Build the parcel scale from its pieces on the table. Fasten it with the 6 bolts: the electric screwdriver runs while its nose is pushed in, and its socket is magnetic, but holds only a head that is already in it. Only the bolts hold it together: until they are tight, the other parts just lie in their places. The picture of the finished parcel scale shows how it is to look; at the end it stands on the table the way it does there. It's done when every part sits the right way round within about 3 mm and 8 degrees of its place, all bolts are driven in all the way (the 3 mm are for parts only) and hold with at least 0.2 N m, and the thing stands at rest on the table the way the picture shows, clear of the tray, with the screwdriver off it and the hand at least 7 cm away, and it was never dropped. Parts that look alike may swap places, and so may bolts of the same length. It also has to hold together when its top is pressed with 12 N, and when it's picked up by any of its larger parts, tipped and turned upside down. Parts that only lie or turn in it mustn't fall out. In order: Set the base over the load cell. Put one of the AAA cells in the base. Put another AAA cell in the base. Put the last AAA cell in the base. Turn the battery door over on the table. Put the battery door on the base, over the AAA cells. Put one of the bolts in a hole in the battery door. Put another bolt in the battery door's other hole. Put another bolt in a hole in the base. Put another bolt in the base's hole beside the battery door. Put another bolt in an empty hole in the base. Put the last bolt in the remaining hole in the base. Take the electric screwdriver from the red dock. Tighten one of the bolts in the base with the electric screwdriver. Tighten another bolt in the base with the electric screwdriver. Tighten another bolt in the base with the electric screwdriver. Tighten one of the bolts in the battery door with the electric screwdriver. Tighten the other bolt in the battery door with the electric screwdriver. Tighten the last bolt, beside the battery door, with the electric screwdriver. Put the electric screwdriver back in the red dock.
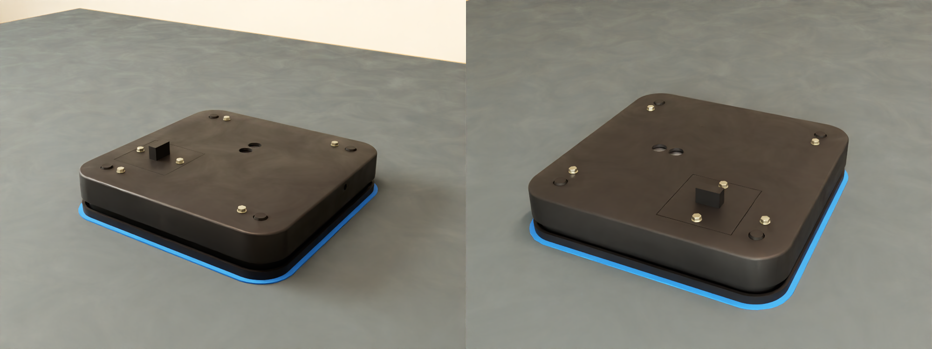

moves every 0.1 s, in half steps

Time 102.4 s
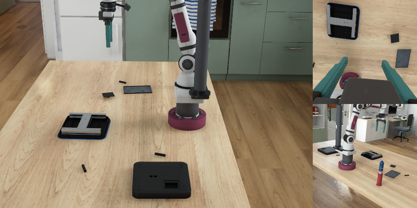C524 R451638728500600496504504600080

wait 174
R500500498500500500468
R498504491
R496510481
R493518462
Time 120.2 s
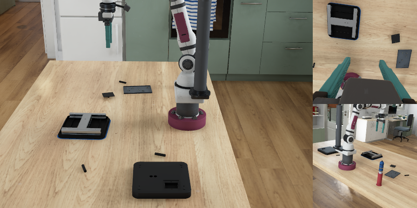C524 R451639726500600497504503600061

R493526442500500498500
R493534423
R492540411498500498500
R493542405498500498500
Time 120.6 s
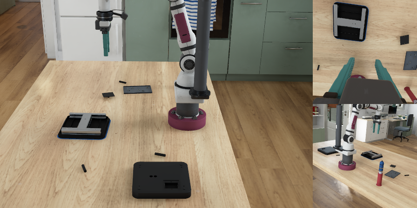C524 R449646711502600497504503600048

R497542404498500498500
R501542402
R504540401496500497500
R508540402
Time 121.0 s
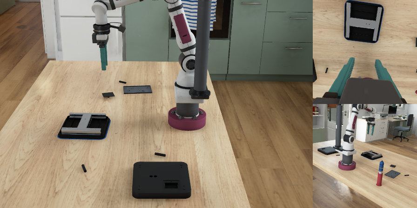C524 R449655692504600498504502600048

R508540402
R511538404498498500500
R516540403496498497500
R518540404496500497500
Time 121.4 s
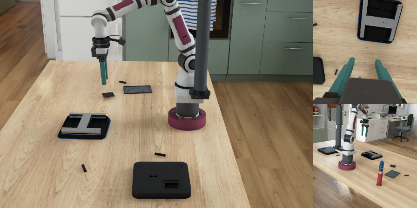C524 R452663672505600498504502600048

R520540402
R524538403498500498500
R526536403
R529536406496500497500
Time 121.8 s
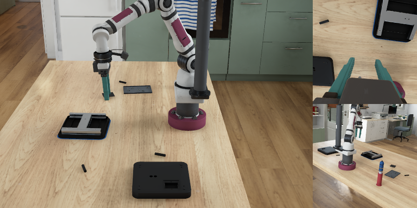C524 R456671652507600499504501600048

R534536405
R536536405496500497500
R538536406
R541536408
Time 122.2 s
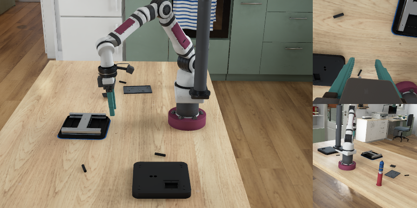C524 R464678633509600498504501600048

R543536411496500497500
R547538411
R550538412
R552538413498500498500
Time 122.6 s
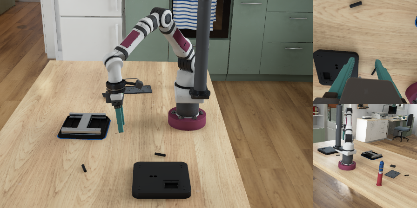C524 R473686615510599498504502600048

R554536415
R556534417496500497500
R559534418
R563534421496500497500
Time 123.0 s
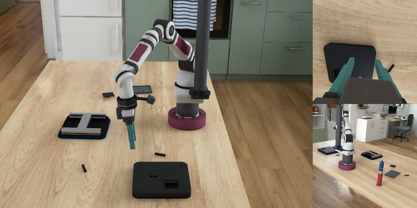C524 R485693598511599498504501600048

R565534423
R566536424496500497500
R570536426
R572536429496500497500
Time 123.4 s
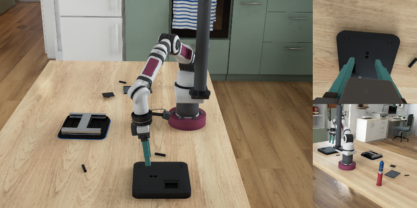C524 R499700583513599498504501600048

R573534431
R568532438498500498500
R560528447498498498500
R542522462
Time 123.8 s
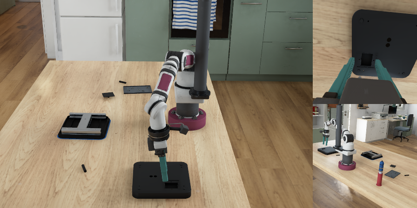C524 R513707571514599499503501600048

R528514473496500497500
R513506486
R506502493
hold
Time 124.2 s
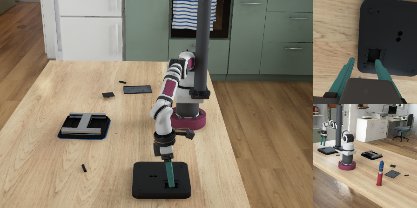C524 R516708567515599497503502600048

hold
hold
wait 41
R500502500
R498506500
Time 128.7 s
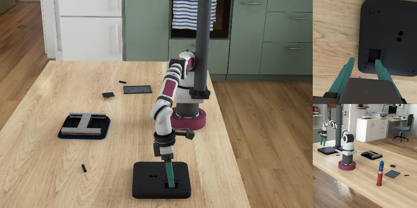C524 R516709567515599497503502600048

R498512498
R497518495
R497526495502500502500
R497532495
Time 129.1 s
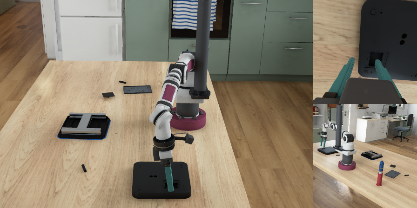C524 R516713567514599498503501600048

R499532496
R498526498
R498520498
R498512498
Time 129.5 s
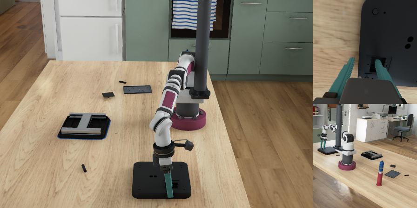C524 R516718566514599498503501600048

R500506498
R500504500
hold
hold
R500500500500498500460
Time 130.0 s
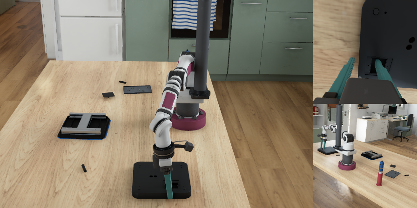C524 R516719566514599498503502600048

R500500500500498500460
R500500500500500500460
R500500500500500500463
hold
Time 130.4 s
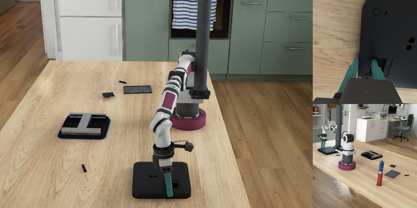C524 R516719566514599498502502600029

hold
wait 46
R500500500500500500500
R500500500
hold
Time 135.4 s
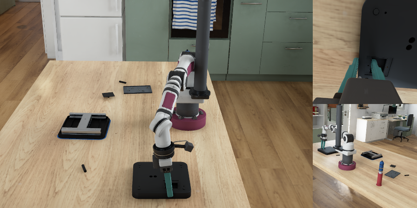C524 R515719566514599498502502600029

hold
hold
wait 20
R500498502
R500494502
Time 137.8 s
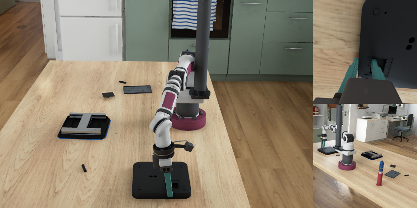C524 R515719566514599498502502600029

R500486500
R502478500
R502472502
R502472502
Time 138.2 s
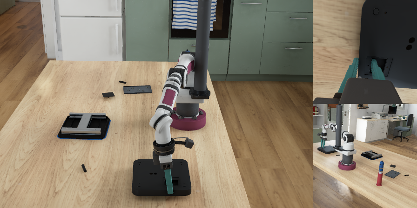C524 R516715566514599497502502600029

R500476502
R500484502
R500490502
hold
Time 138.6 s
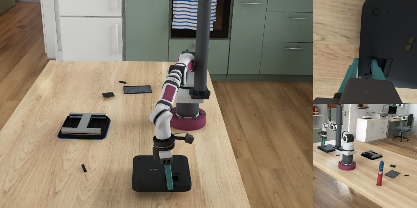C524 R516711566514599497502502600029

hold
hold
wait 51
R496498507
R493496517502496500500
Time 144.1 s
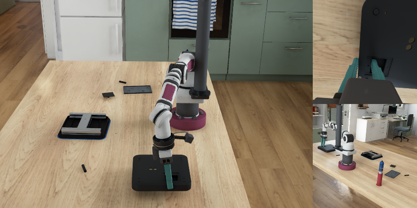C524 R515711567514599497502502600029

R486490530502492500500
R479486545502490502500
R472484558502488502500
R468484567502484500500
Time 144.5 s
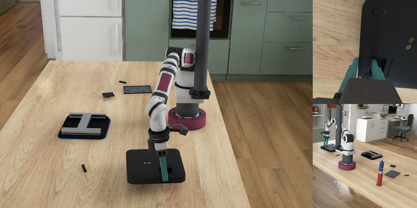C524 R510709576513599498494503600029

R468484569502484500500
R468486569504484501500
R468486567504484503500
R468488565504484503500
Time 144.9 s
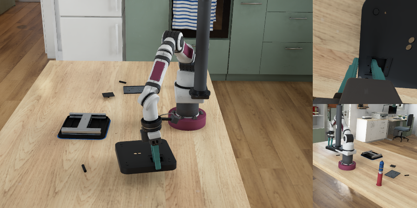C524 R504706589513599498483504598029

R468488565504484501500
R469488563504482501500
R469488563502484500500
R470490559502484502500
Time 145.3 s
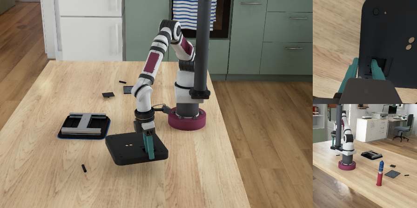C524 R497704602512599499471504596029

R468490559504484503500
R468490559504484501500
R470492559502482500500
R470494557502482500500
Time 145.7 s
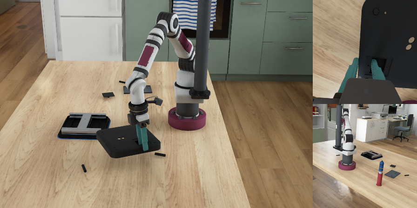C524 R491702614512599501460504591029

R470494557504484503500
R470494555504484503500
R471494553502484500500
R471494553502484500500
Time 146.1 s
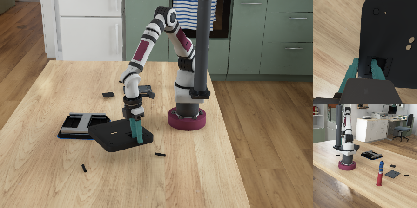C524 R485701625511599502450504586029

R472496556504484501500
R471496553504482503500
R471496551504484503500
R472496549502484502500
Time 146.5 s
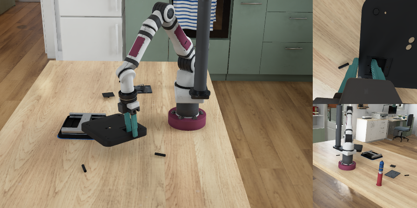C524 R480701636510599504440503580029

R472498549502484500500
R472498549502484500500
R474496548504484501500
R474496548504484503500
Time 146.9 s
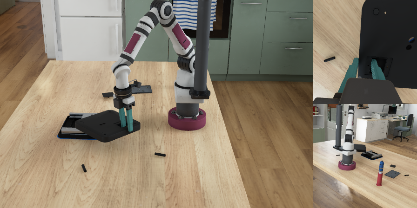C524 R475700645509599505431503572029

R476498546502484502500
R477500544502484500500
R477500544504484501500
R477500544504484501500
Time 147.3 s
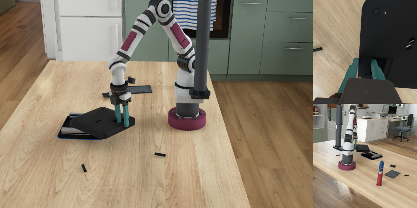C524 R470700655508599507423502564029

R477500544502484502500
R477500544502484502500
R477500544502484500500
R477500542502484500500
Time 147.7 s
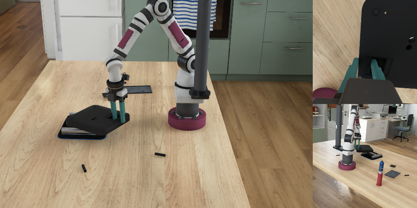C524 R465701664508599508416503554029

R477502542502484500500
R478502540504484503500
R478502540504484503500
R478502538502482502500
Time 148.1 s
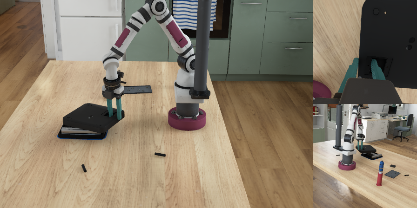C524 R461701672506599509410502544029

R478502538502484500500
R480502539502484500500
R480502539502484500500
R480504537504484501500
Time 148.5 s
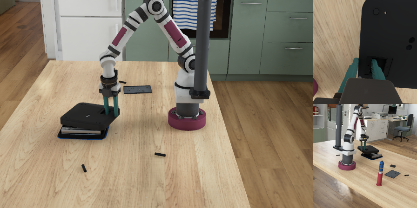C524 R457702680506599510405502533029

R480504537504484501500
R480502537502484500500
R478502536502484502500
R479502534502484502500
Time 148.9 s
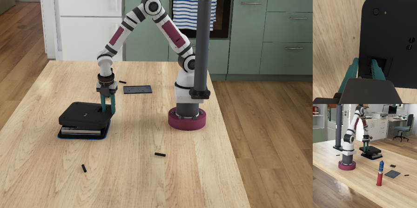C524 R453703687504599512402502521029

R481502535502484500500
R481504533502486500500
R484508529502488500500
R487512524502490500500
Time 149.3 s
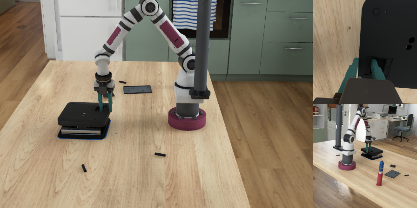C524 R450705694504599513401503511029

R491516514502492502500
R494518507
R497516504
R498510502500498500500
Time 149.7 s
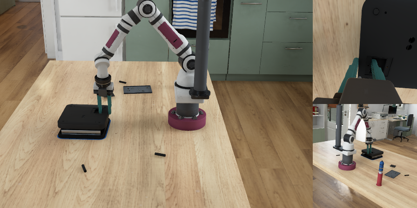C524 R449708695503599514400502509029

hold
hold
R500500500
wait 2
R500498500500500502500
hold
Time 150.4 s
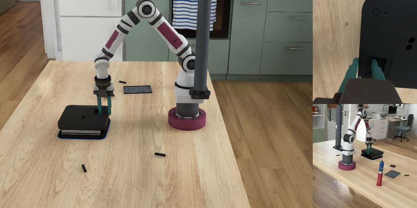C524 R449709695503599514400502508029

hold
hold
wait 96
R498502498
hold
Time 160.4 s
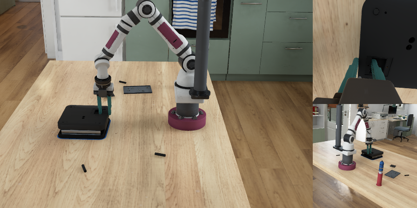C524 R449709695503599514400502508029

R499504496
R499506496
R499508496
R499508496498500502500
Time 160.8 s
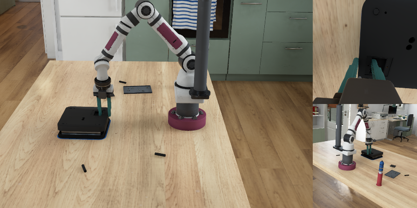C524 R448710694503599514400502508029

R500508498
R500510500
R498510500500500500500
R498510500
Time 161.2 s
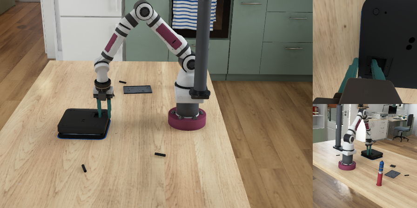C524 R448713694503599513400502508029

R500508500
R500508500
R500508500
R500506500
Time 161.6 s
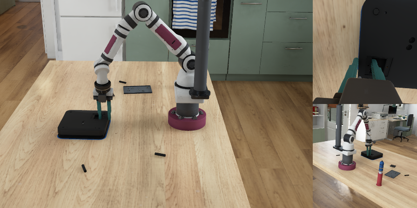C524 R448714694503599513400502508029

R500504500
R500504500
R498504500
hold
R500504500
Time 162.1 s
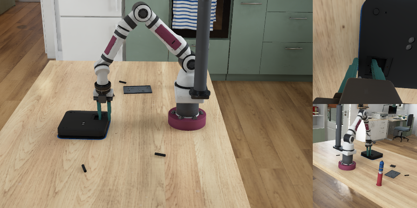C524 R448715694503599513400502508029

R500500500
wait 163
R500500500500500500515
R500500500500500500514
hold
